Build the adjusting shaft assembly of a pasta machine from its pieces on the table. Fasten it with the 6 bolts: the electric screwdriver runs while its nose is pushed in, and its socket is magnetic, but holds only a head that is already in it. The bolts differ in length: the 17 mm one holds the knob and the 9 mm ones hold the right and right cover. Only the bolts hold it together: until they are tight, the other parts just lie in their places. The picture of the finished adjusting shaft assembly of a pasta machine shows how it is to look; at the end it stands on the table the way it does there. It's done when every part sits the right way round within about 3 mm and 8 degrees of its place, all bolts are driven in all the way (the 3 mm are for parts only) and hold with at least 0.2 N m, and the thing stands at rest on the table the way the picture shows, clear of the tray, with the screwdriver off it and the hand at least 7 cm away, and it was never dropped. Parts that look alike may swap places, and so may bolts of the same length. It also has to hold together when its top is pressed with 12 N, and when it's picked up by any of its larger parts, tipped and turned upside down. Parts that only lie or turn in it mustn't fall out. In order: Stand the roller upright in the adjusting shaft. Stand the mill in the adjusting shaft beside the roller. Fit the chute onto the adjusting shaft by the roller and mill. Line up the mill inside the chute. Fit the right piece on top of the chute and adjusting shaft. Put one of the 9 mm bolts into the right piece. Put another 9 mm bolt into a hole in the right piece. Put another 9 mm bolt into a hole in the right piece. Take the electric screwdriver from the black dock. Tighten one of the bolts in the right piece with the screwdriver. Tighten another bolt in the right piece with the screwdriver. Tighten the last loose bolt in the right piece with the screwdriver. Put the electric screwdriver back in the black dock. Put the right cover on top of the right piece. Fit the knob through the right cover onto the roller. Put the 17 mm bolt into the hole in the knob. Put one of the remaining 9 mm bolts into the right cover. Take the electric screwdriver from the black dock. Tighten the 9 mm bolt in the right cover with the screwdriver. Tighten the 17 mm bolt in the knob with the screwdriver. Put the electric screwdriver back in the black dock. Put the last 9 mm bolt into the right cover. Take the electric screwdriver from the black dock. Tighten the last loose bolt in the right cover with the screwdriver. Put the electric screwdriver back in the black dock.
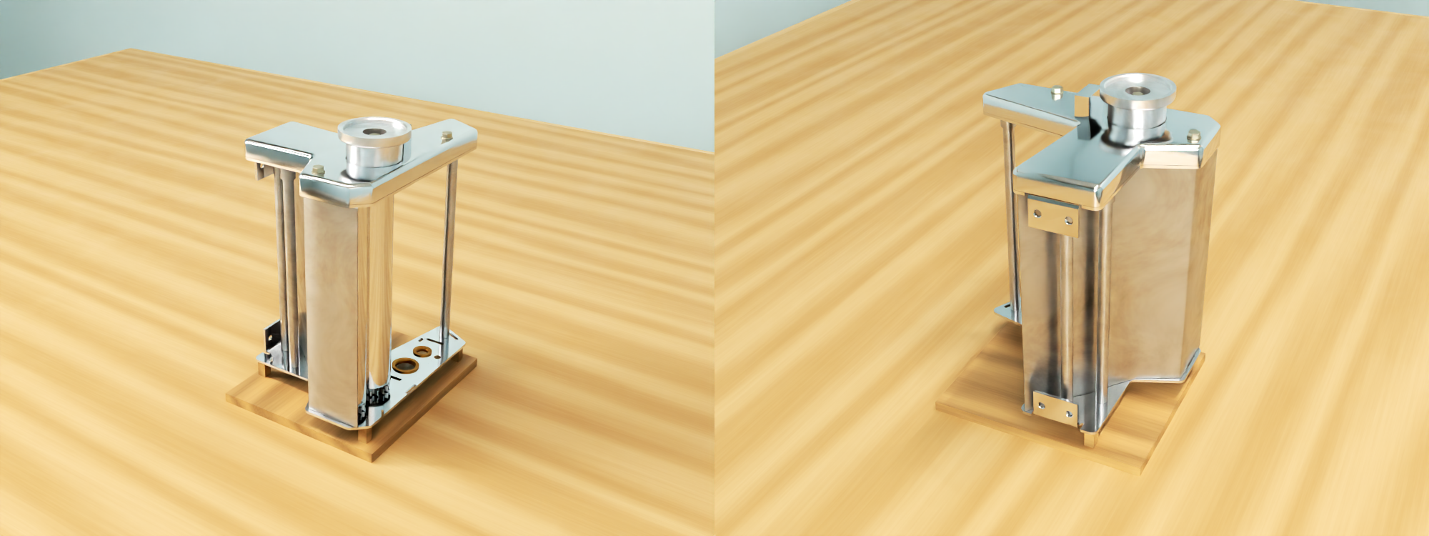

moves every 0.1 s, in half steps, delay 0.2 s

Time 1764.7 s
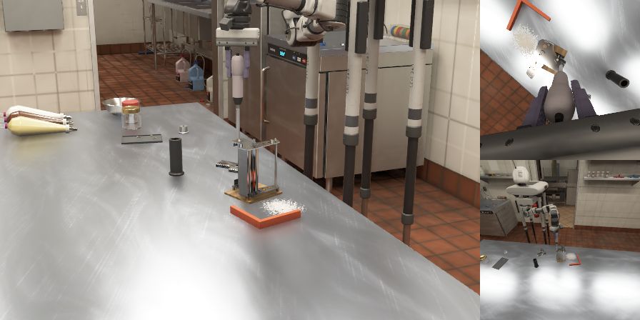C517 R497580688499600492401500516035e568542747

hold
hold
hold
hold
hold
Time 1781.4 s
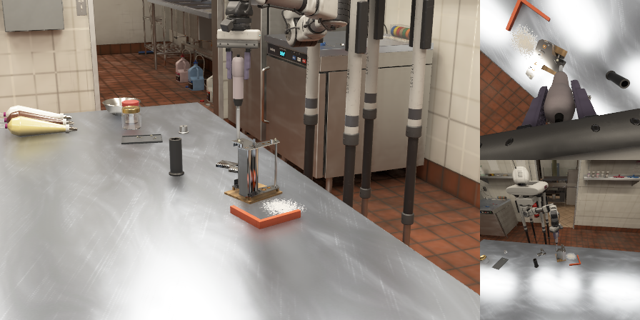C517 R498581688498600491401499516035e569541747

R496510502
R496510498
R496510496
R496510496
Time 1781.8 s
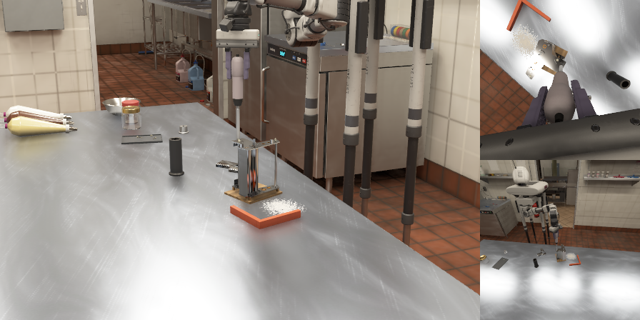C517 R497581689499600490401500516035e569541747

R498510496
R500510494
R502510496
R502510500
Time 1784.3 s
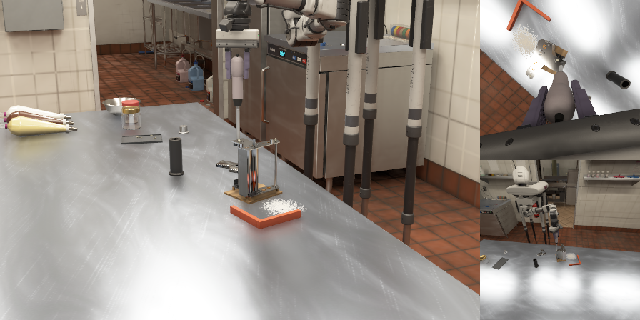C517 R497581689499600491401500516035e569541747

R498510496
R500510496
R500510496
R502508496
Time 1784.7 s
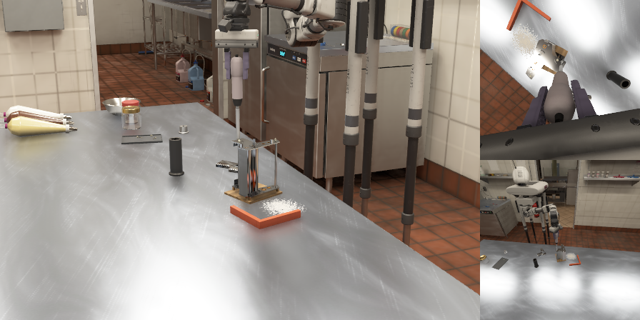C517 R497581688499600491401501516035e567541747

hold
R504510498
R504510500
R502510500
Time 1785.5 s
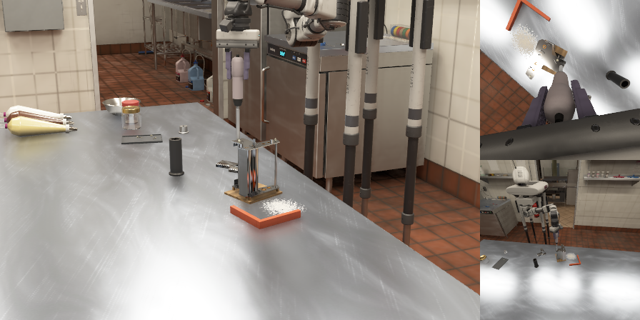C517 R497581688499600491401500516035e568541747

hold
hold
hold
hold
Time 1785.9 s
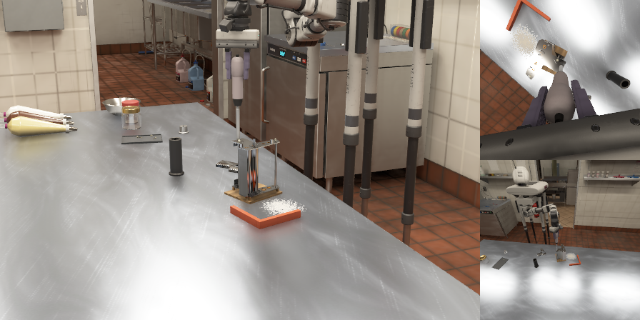C517 R497581688499600491401500516035e568541747

hold
hold
hold
R500510500
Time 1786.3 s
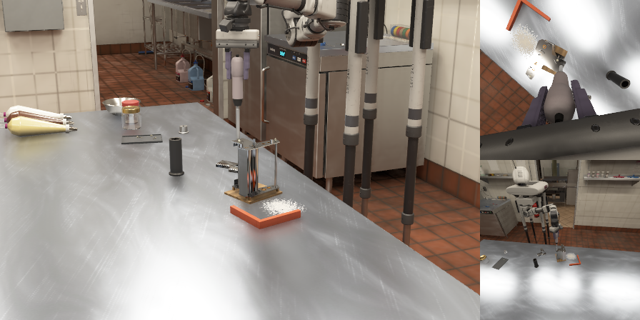C517 R497581688499600491401500516035e568541747

R500510504
hold
R498510502
R496510500
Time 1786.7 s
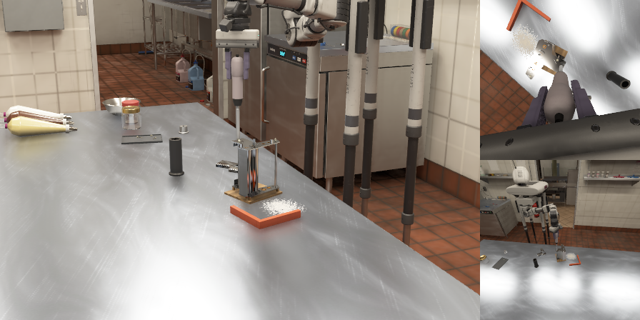C517 R497581689499600490401500516035e569541747

R496510498
R496510496
R498510494
R498510494
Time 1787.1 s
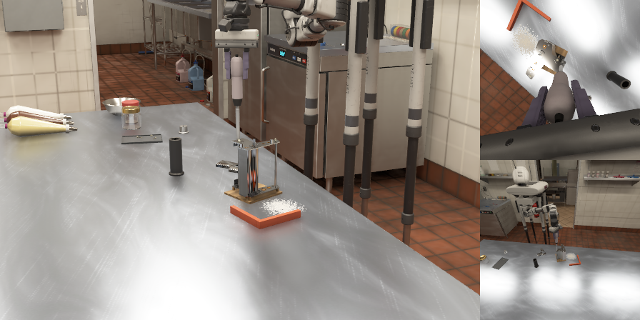C517 R497581688499600491401501516035e568541747

R500510494
R502510496
R504510496
R506510498
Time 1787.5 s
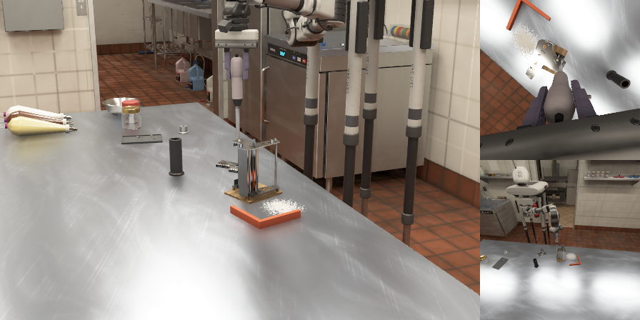C517 R497581688499600492401501516035e567541747

R506508500
R504510502
R502510504
R500510504
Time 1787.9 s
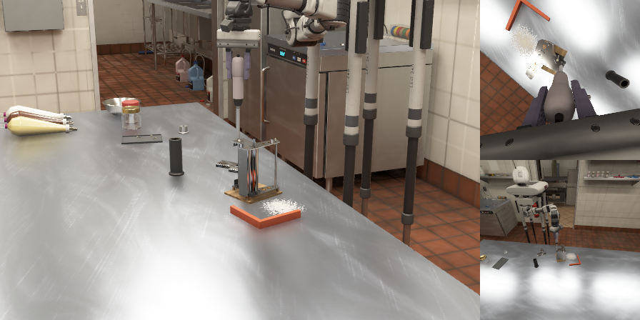C517 R498581688498600492401499516035e569541747

hold
R498510502
R498510498
R498510496
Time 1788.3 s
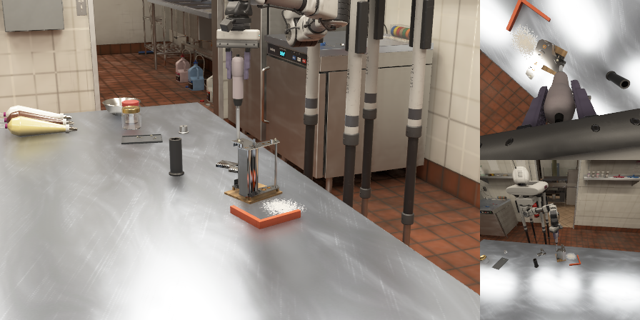C517 R497581689498600491401500516035e569541747

hold
hold
hold
hold
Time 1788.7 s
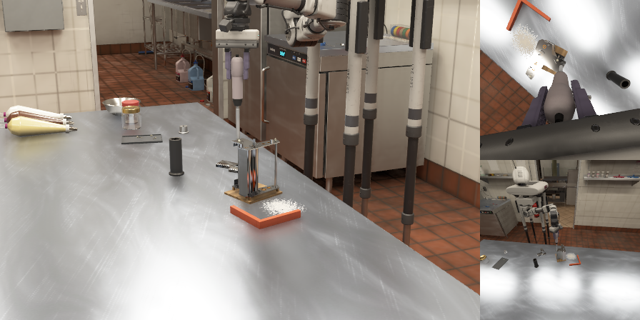C517 R497581688499600491401500516035e568541747

hold
hold
hold
hold
hold
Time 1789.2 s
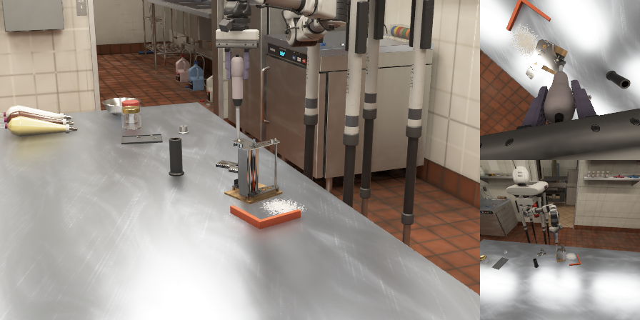C517 R497581688499600491401500516035e568541747

hold
hold
hold
R500504498
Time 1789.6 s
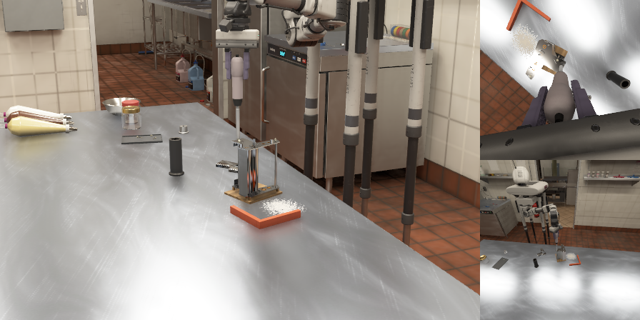C517 R497581688499600491401500516035e568541747

R502496500
R502488500
R500482500
R500476500
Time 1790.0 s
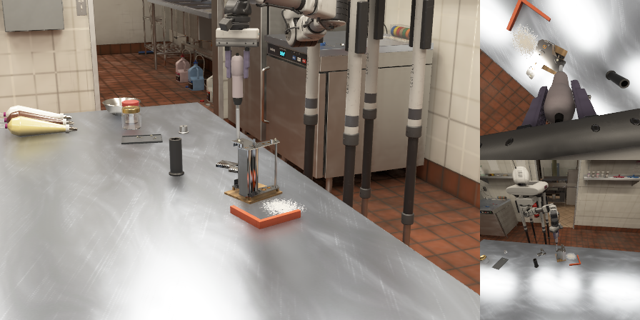C517 R497580688499600491401500516035e568541747

R500474502
R500480500
hold
hold
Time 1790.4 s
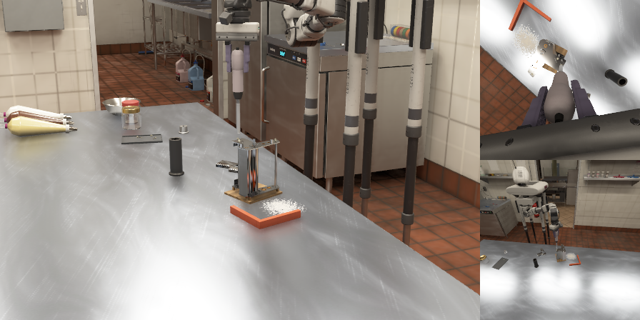C517 R497576688499600492401500516035e567539747

hold
hold
hold
hold
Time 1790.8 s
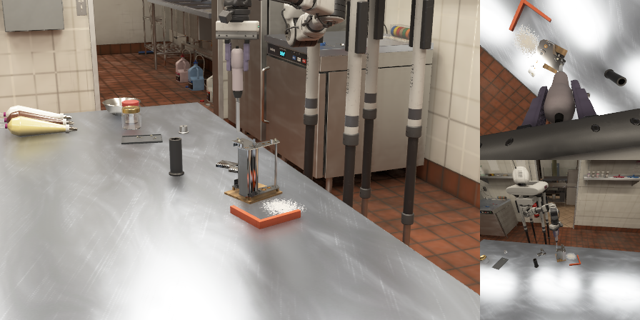C517 R497575688499600492401500516035e567538748

hold
hold
hold
hold
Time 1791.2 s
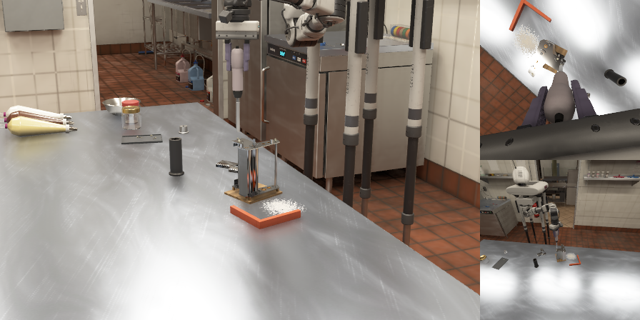C517 R497575688499600492401500516035e567538748

hold
hold
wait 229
R508494500
R520488495
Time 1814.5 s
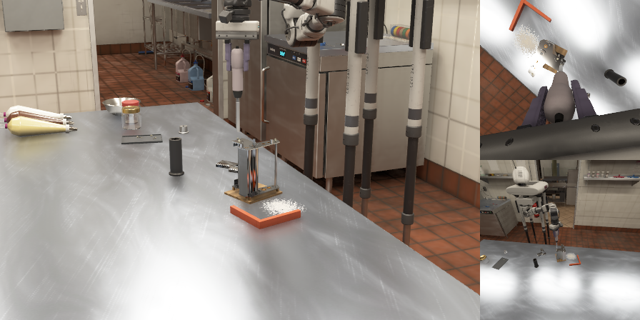C517 R497575688499600492401500516035e567538748

R542486491
R568490486
R585496483
R590500485
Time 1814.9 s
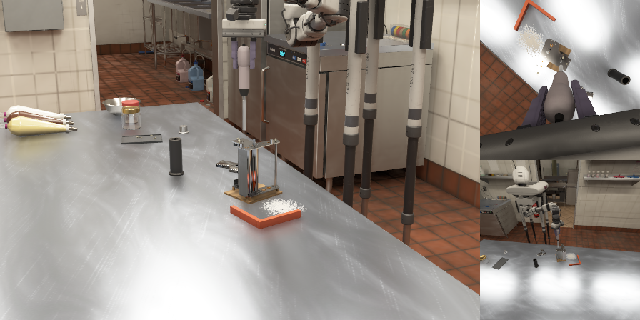C517 R504574687499600492401500516035e570538748

R576500488
R552498490
R528496493
R512498496
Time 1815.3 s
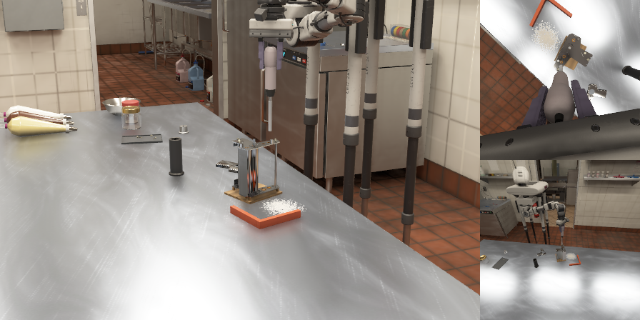C517 R521574684499600492401500516035e582538751

hold
hold
hold
hold
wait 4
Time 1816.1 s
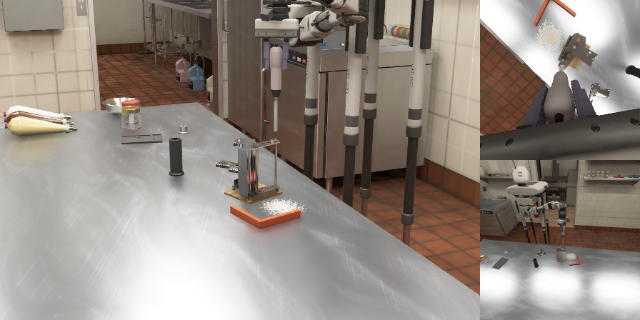C517 R523574683499600492401500516035e584538752

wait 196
R500498502
R500506510
R501516516
R503522516
R502522510
R502514506
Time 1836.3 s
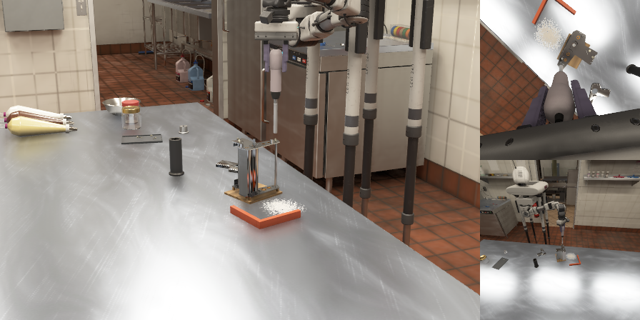C517 R523576685499600491401500516035e585539752

hold
hold
hold
hold
hold
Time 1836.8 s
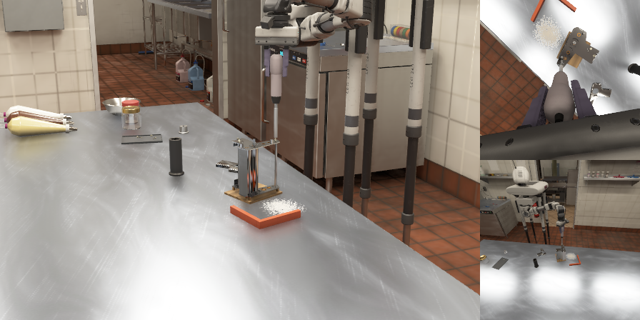C517 R524579686499600492401500516035e587541752

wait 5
R498500500
R498502500
R498504500
R500504500
R500504500
R500504500498500502500
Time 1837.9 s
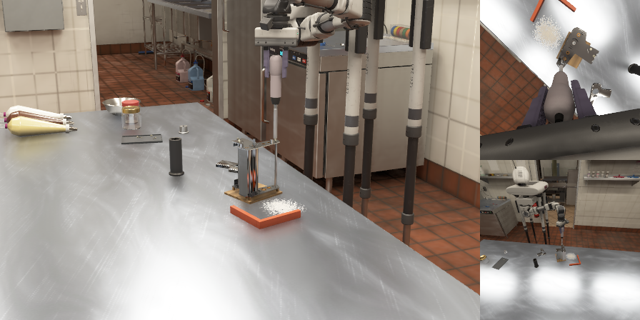C517 R523580686499600492401500516035e587541752

R500498500500500500500
R500498498500500500500
hold
R500498500
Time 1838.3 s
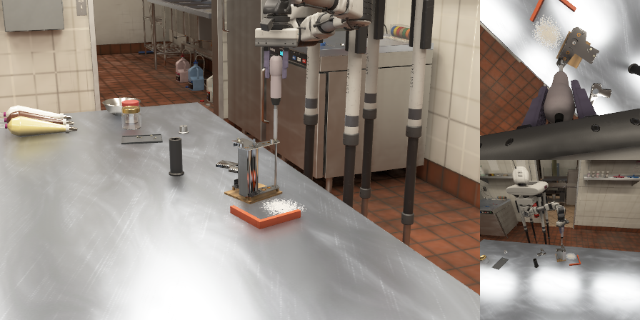C517 R523580686499600492401500516035e588541752

hold
hold
hold
hold
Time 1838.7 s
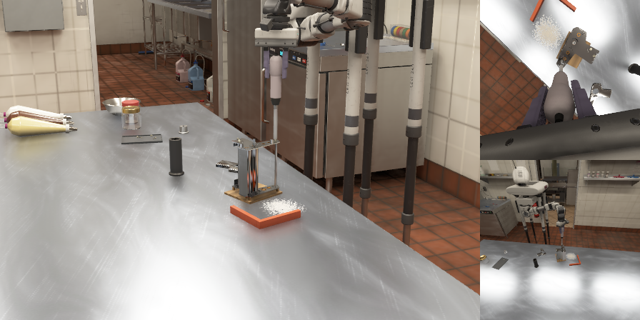C517 R523580686499600492401500516035e587541752

hold
R500498500498500502500
R500498498
R502500498
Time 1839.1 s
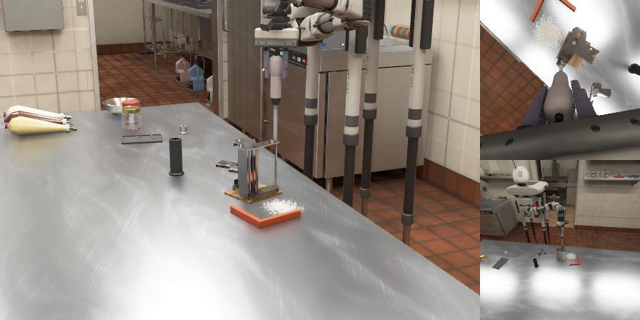C517 R523580686499600492401500516035e587541752

hold
R502502500
hold
R500500500
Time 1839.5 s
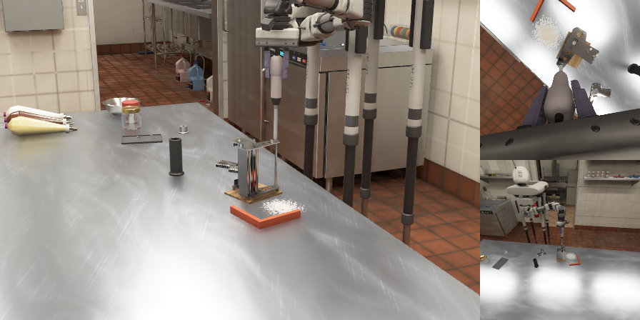C517 R524580686498600492401499516035e588541752

hold
R498500500
hold
R498500498
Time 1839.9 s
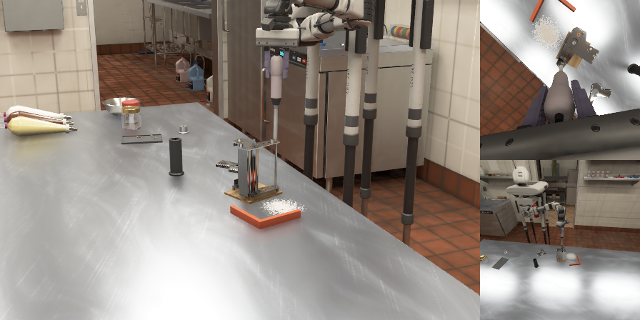C517 R524580686498600492401499516035e588541752

R500500496
R500500498498500500500
hold
hold
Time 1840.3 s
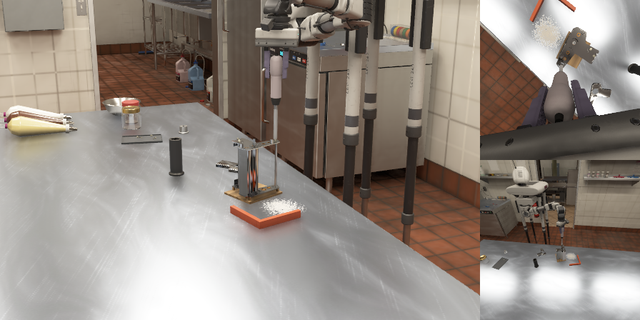C517 R523580686498600492401500516035e588541752

hold
hold
hold
hold
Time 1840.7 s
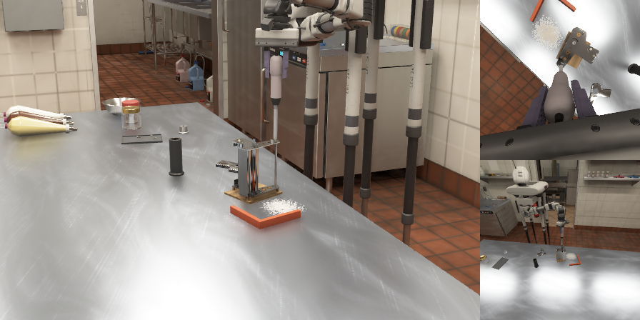C517 R523580686498600492401500516035e588541752

hold
hold
hold
hold
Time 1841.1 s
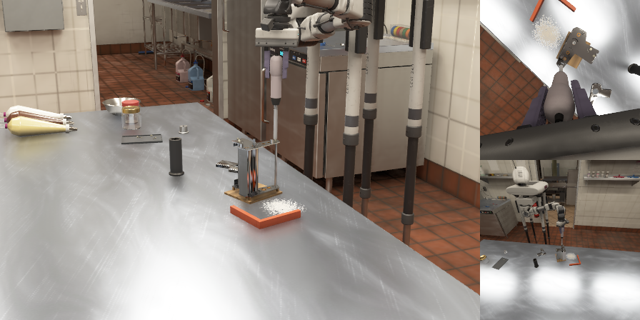C517 R523580686498600492401500516035e588541752

hold
hold
hold
hold
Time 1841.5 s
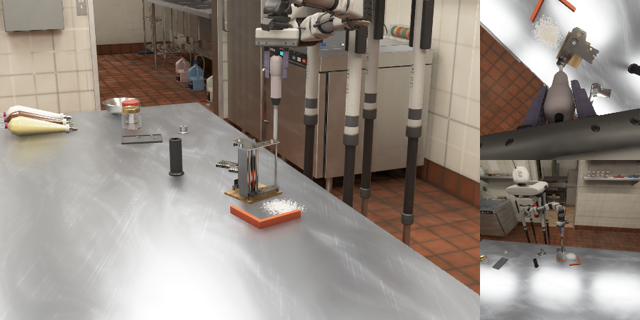C517 R523580686498600492401500516035e588541752

hold
hold
hold
hold
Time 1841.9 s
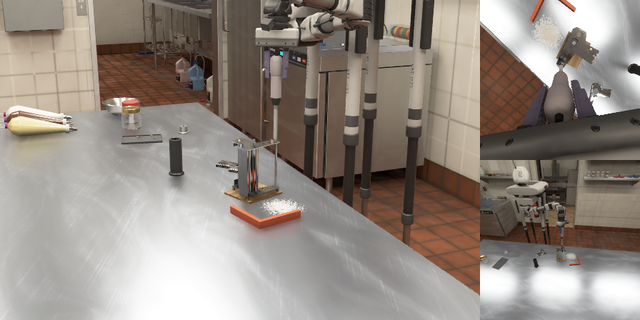C517 R523580686498600492401500516035e588541752

hold
hold
hold
hold
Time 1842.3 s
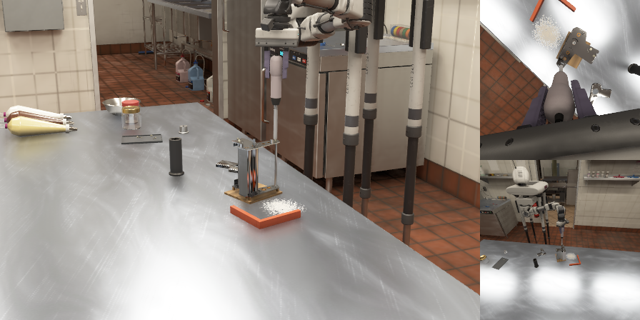C517 R523580686498600492401500516035e588541752

hold
hold
hold
hold
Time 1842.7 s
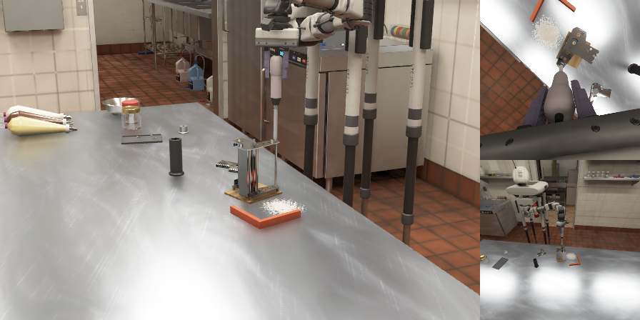C517 R523580686498600492401500516035e588541752

hold
hold
hold
hold
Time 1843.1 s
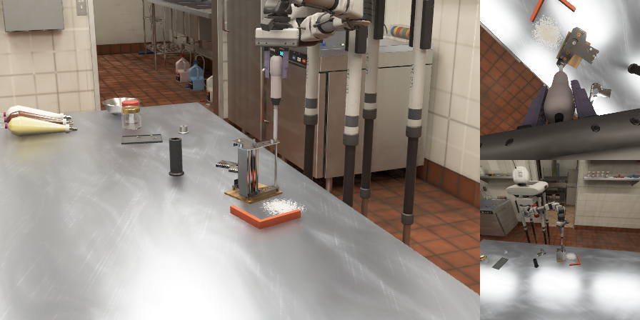C517 R523580686498600492401500516035e588541752

hold
hold
hold
hold
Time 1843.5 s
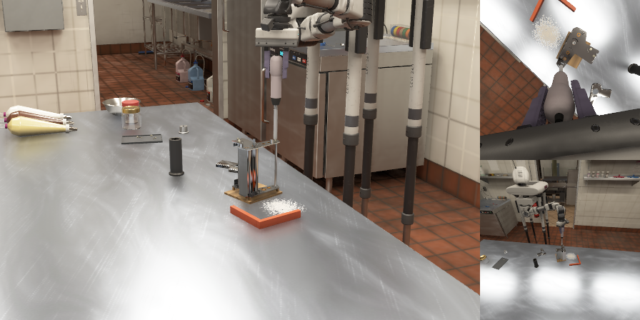C517 R523580686498600492401500516035e588541752

hold
hold
hold
hold
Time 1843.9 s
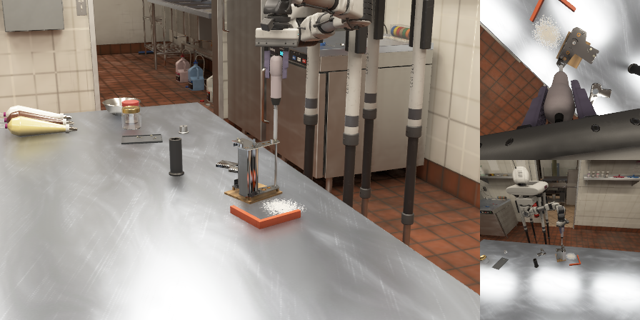C517 R523580686498600492401500516035e588541752

hold
hold
hold
hold
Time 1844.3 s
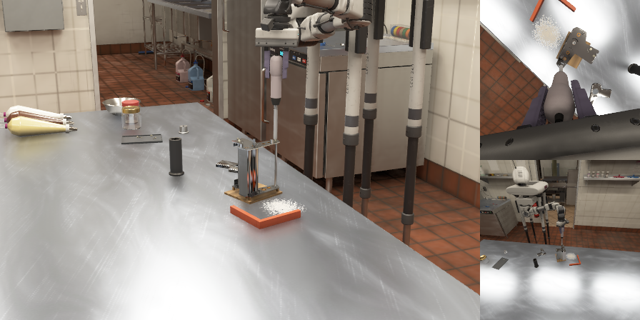C517 R523580686498600492401500516035e588541752

hold
hold
hold
hold
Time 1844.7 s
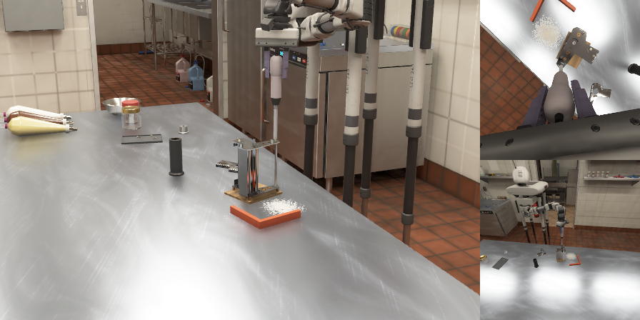C517 R523580686498600492401500516035e588541752

hold
hold
hold
hold
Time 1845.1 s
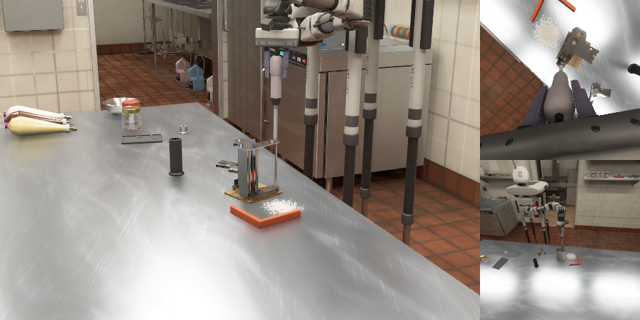C517 R523580686498600492401500516035e588541752

hold
hold
hold
hold
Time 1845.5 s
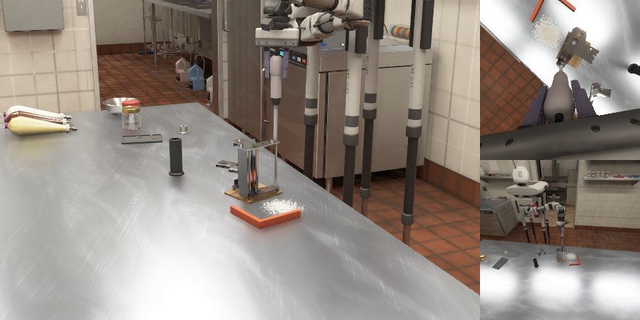C517 R523580686498600492401500516035e588541752

hold
hold
hold
hold
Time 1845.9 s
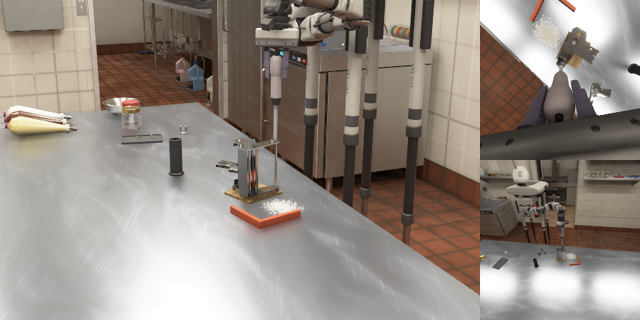C517 R523580686498600492401500516035e588541752

hold
hold
hold
R502500498
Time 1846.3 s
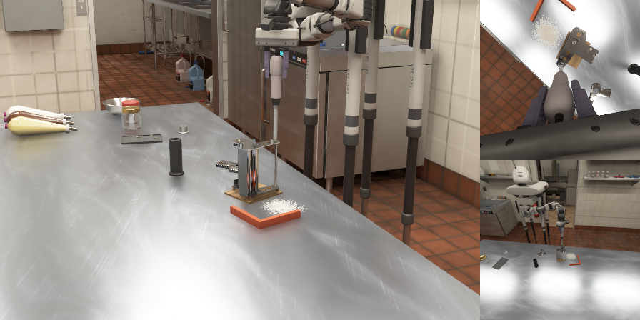C517 R523580686498600492401500516035e588541752

R502500496
R502500496
R502500496
hold
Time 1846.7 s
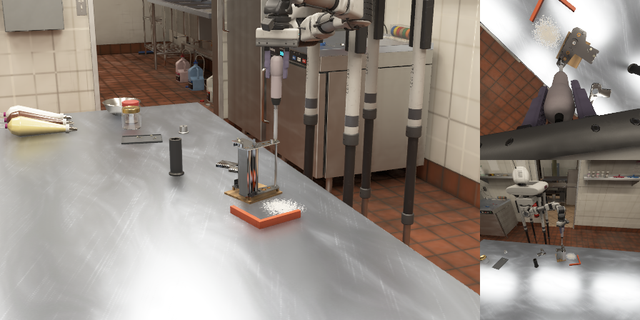C517 R524580686498600492401499516035e588541752

hold
hold
hold
hold
